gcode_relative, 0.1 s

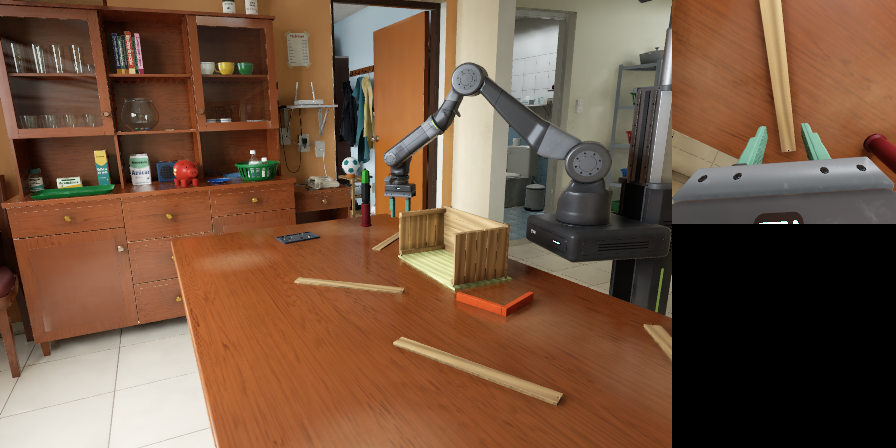R 530 -400 842, 0 0 -100, 80 -59 -1, 48. Base. Camera 917 1234 1210, -8 -97 -23, -100 9 -3

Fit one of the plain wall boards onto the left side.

G91 G1 X2.2 Y2.9 Z-2.2
